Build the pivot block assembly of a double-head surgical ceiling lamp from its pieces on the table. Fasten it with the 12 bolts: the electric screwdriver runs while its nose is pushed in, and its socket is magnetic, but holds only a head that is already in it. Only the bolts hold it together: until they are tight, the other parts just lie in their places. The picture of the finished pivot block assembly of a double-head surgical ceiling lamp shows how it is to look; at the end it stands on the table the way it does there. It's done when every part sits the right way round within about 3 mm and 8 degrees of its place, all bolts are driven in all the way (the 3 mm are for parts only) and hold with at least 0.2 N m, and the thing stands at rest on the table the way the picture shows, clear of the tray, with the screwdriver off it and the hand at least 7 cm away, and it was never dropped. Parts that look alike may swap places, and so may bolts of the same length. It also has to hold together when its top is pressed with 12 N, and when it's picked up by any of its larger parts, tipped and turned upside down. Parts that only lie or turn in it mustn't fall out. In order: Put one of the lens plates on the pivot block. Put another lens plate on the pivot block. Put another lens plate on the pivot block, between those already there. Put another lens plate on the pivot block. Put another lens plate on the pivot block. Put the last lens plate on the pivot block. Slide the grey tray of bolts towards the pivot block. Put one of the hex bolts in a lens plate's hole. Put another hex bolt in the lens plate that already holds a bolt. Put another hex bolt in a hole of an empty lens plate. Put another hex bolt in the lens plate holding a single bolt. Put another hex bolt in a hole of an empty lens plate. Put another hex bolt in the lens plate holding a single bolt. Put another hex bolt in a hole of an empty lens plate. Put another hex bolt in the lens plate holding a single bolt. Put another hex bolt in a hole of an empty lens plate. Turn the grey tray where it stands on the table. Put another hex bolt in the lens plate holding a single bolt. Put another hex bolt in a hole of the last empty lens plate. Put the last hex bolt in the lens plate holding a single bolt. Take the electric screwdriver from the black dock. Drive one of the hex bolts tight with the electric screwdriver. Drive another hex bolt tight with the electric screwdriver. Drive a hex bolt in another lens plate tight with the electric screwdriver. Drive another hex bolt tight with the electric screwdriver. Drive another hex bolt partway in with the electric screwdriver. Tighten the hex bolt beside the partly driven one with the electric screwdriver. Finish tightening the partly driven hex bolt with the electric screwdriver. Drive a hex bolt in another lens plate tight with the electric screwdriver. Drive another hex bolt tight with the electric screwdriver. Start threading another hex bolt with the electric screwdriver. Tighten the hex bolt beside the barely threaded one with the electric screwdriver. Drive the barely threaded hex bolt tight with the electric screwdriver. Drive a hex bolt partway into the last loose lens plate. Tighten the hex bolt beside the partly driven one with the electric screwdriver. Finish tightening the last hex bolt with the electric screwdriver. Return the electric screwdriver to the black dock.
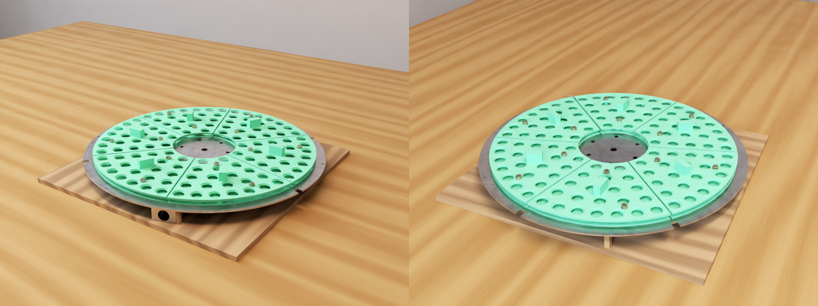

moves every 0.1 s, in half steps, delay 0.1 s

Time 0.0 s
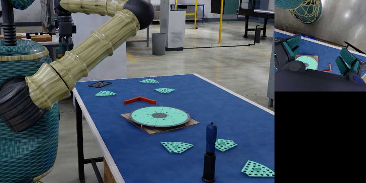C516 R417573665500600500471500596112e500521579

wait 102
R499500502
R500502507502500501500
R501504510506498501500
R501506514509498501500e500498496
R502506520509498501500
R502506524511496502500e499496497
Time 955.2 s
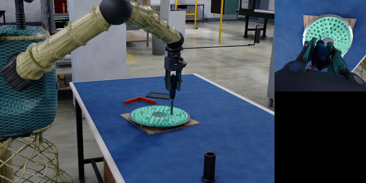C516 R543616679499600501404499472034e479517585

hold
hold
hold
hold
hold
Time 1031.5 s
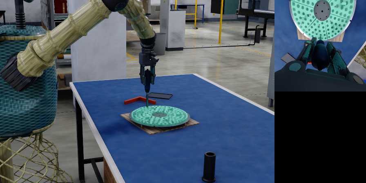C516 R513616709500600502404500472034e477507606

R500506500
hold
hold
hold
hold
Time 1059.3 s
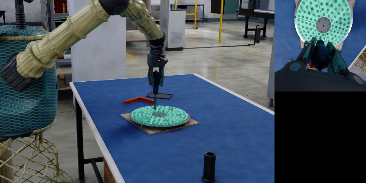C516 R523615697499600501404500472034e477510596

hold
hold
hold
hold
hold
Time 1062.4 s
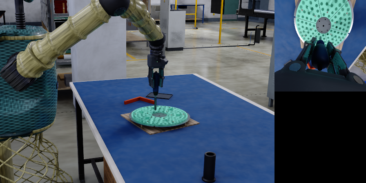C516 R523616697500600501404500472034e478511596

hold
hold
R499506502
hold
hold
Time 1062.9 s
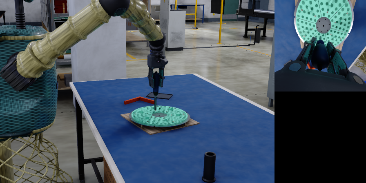C516 R523617697500600501404500472034e478511596

R500506500
hold
hold
hold
hold
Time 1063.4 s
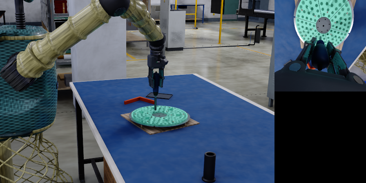C516 R523617697499600501404500472034e478511596

hold
R500506500
hold
hold
R499508502
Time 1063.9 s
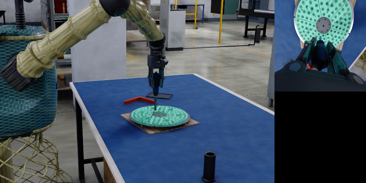C516 R523617697499600501404500472034e478511596

hold
hold
hold
hold
hold
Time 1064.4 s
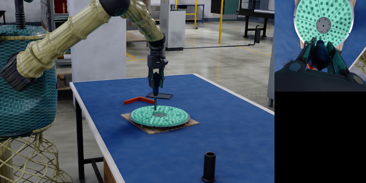C516 R523617697500600501404500472034e478511596

hold
hold
hold
R500506500
hold
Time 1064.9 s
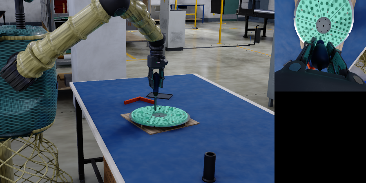C516 R523617697500600501404500472034e478511596

hold
hold
R499506502
hold
R500506500
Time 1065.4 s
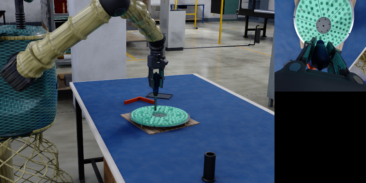C516 R523617697500600501404500472034e478511596

hold
R500506500
hold
hold
hold
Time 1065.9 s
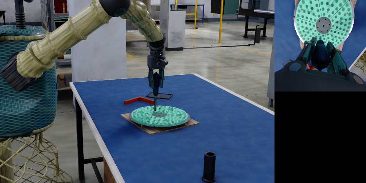C516 R523617697499600501404500472034e478511596

R500508500
hold
hold
R500508500
hold
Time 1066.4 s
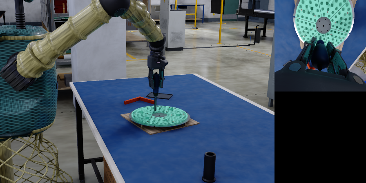C516 R523618697499600501404500472034e478511596

hold
hold
hold
hold
hold
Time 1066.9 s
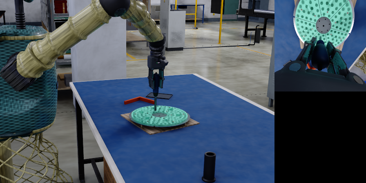C516 R523618697499600501404500472034e478511596

hold
hold
hold
R499504502
R497500501
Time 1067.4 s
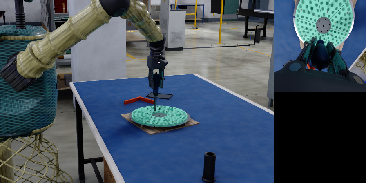C516 R523618697499600501404500472034e478511596

R498496499
R498496499
R499496502
hold
R497494501
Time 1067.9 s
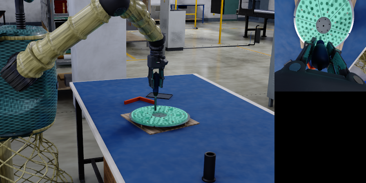C516 R523617697500600501404500472034e478510596

R498492499
hold
R500494500
R501496503
R499494502
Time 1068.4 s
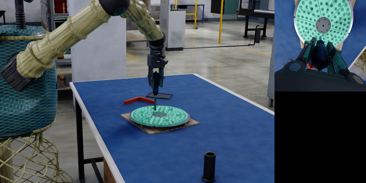C516 R523616697499600501404500472034e478510596

hold
hold
hold
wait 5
R500496500
R500494500
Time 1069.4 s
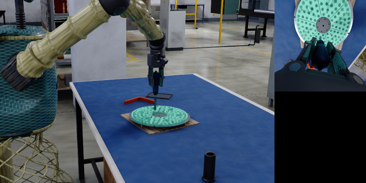C516 R523616697499600501404500472034e477510596

R499490502
R499486502
R494484506
R488484514
R480484523
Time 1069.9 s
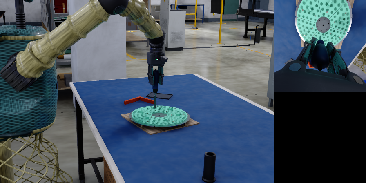C516 R522613698499600502404500472034e476508597

R474484529e495492516
R470488531
R471494534
R474500533
R477506528
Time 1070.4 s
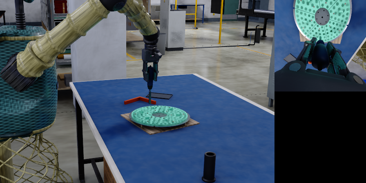C516 R515611707499600501404500472034e475506603

R485510519
R493512508
R496510502
R497508501
R500504500
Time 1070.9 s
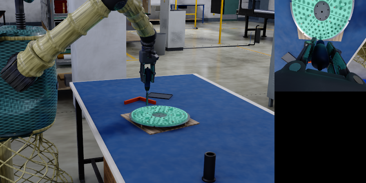C516 R513614709499600501404500472034e476506606

R500502500
R500500500
hold
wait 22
R500502500
R498506499
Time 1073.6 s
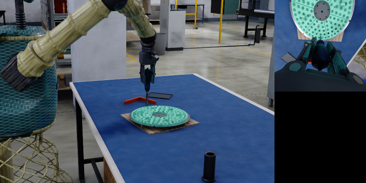C516 R513615709499600501404500472034e476506606

R498508499e506508497
R500508500
R500510500
R500514500
hold
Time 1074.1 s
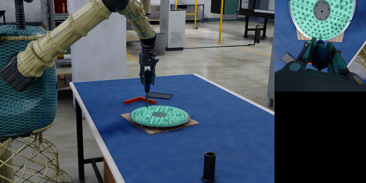C516 R513617709500600501404500472034e477508606

R500508500
hold
R499506502
hold
hold
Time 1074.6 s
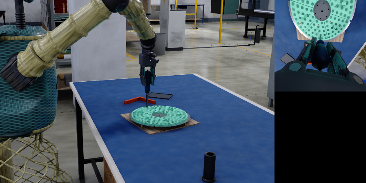C516 R513617709500600501404500472034e478508606

R497506501
hold
R498506499
hold
hold
